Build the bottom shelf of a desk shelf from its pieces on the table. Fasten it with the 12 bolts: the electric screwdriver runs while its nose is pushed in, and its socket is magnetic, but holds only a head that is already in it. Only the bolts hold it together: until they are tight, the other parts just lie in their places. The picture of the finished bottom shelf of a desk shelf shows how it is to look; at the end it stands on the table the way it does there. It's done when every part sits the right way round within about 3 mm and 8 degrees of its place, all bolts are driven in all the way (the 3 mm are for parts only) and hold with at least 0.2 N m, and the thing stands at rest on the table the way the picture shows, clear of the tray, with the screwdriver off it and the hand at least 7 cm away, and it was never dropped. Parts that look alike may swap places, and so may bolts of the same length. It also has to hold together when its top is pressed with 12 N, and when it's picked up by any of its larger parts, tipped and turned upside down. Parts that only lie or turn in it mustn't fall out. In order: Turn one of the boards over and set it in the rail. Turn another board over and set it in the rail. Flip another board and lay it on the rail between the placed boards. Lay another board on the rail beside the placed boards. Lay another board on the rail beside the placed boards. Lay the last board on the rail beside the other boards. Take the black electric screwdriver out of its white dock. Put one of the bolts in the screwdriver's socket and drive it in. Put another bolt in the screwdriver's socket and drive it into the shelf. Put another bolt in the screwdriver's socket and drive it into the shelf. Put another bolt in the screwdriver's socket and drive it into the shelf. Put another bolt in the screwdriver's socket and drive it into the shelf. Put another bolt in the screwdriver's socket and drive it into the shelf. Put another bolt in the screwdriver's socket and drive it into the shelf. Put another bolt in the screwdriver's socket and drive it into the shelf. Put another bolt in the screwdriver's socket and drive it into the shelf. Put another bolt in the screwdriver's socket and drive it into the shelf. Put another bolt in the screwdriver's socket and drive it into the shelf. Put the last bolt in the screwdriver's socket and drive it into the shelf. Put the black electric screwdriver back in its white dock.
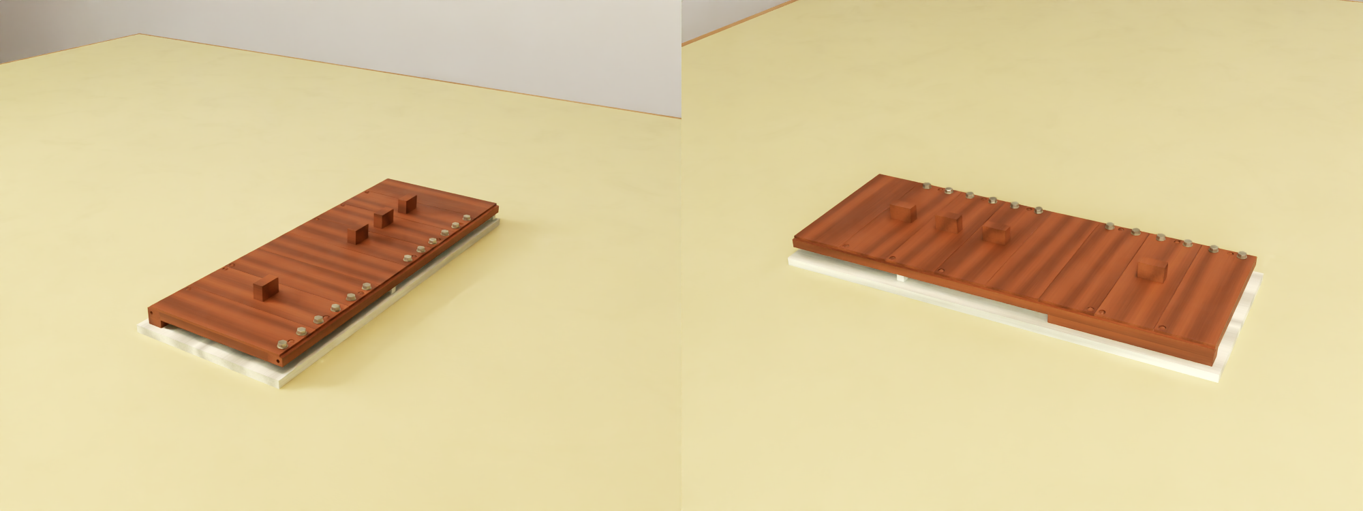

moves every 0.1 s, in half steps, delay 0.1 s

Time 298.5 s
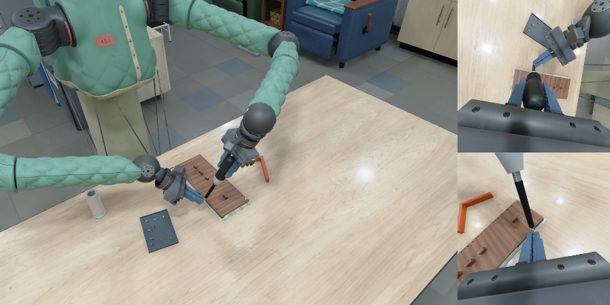C541 R475722442574567499497501400002e317648413 L494687441453588502447469579032e548642564

hold
hold
hold
hold
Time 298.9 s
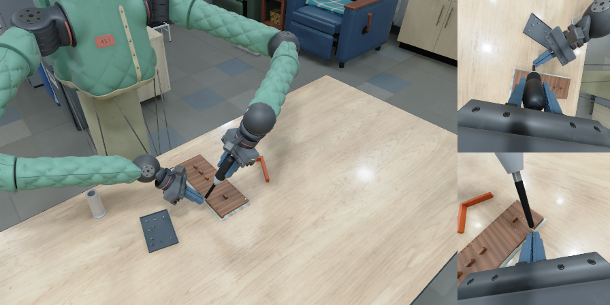C541 R475722442574567499497501400002e317648413 L494687441453588502447469579032e548642564

hold
hold
hold
hold
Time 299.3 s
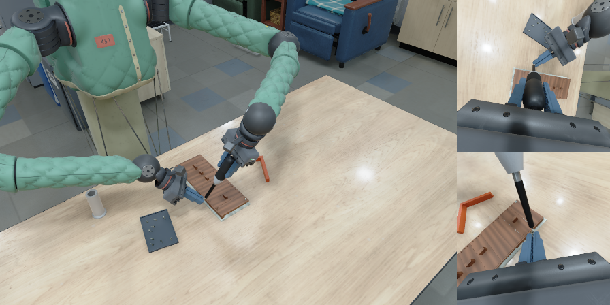C541 R475722442574567499497501400002e317648413 L494687441453588502447469579032e548642564

hold
hold
hold
hold
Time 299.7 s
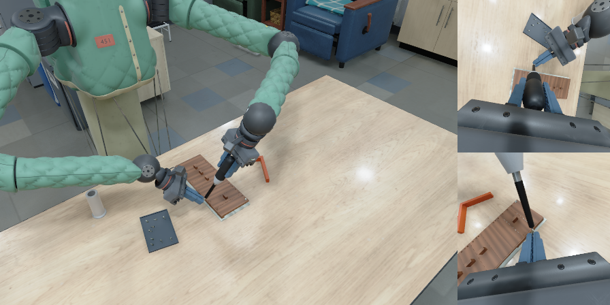C541 R475722442574567499497501400002e317648413 L494687441453588502447469579032e548642565

hold
hold
hold
hold
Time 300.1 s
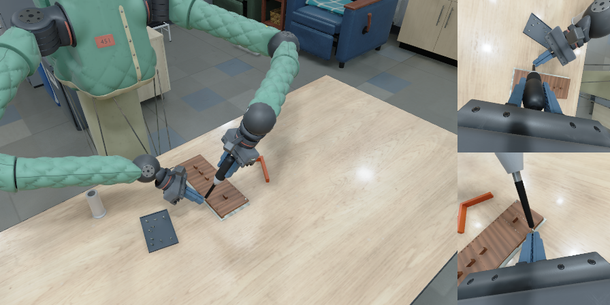C541 R475722442574567499497501400002e317648413 L494687441453588502447469579032e548642565

hold
hold
hold
hold
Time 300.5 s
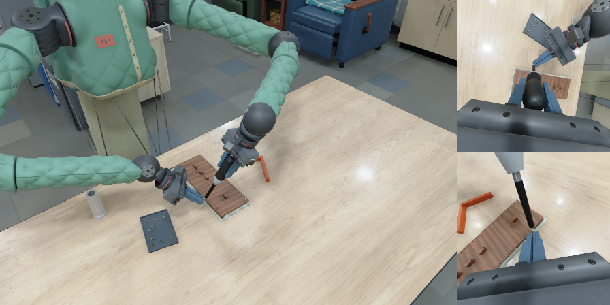C541 R475722442574567499497501400002e317648413 L494687441453588502447470579032e548642565

hold
L495504505
L501492504
L508478503
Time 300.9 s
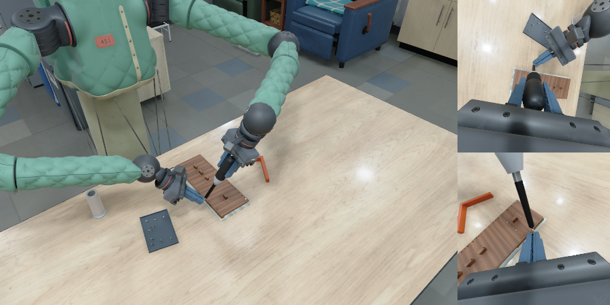C541 R475722442574567499497501400002e317648413 L494687441453588502447469579032e548642565

L514464504
L520454503
L522454501
L520460503
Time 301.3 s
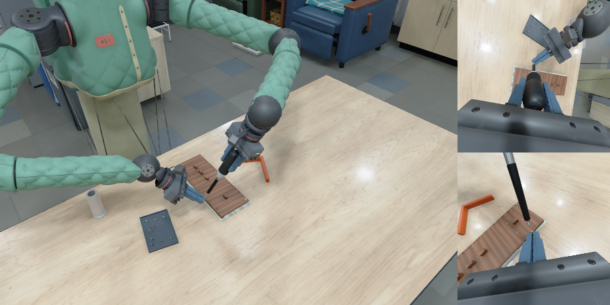C541 R476721442575566498497501400002e317649413 L497680441452588504447468579032e548639564

L512474504
hold
hold
hold
hold
